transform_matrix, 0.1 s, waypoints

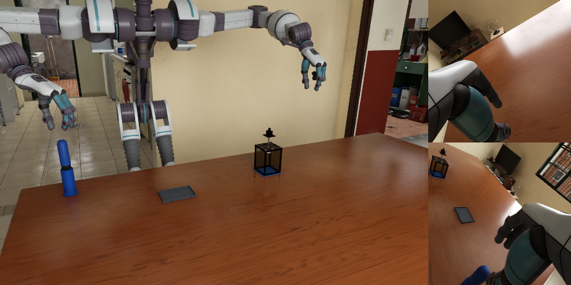R 532 -380 247, 12 12 -99, 75 64 17, 58, tips 21 19 153, 34 97 155, 9 97 154. L 476 648 295, 0 0 -100, -98 -18 0, 19, tips 21 -31 153, 23 -85 155, 8 -54 93. Base. Camera 1620 -302 522, -87 36 -33, 39 92 0
right matrix: -0.652 0.749 0.122 0.532 0.759 0.641 0.115 -0.380 0.008 0.167 -0.986 0.247; gripper: 0.058; thumb: 0.021 0.019 0.153; index: 0.034 0.097 0.155; middle: 0.009 0.097 0.154
left matrix: 0.184 -0.983 0.004 0.476 -0.983 -0.184 0.002 0.648 -0.001 -0.005 -1.000 0.295; gripper: 0.019; thumb: 0.021 -0.031 0.153; index: 0.023 -0.085 0.155; middle: 0.008 -0.054 0.093
base: 0.000 0.000 0.000

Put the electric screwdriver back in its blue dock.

right matrix: -0.655 0.747 0.115 0.531 0.756 0.644 0.116 -0.380 0.013 0.163 -0.986 0.250; thumb: 0.021 0.019 0.154; middle: 0.009 0.097 0.155
left matrix: 0.180 -0.984 -0.004 0.477 -0.984 -0.180 0.005 0.648 -0.005 0.003 -1.000 0.294; gripper: 0.018; thumb: 0.022 -0.030 0.153; middle: 0.009 -0.054 0.091
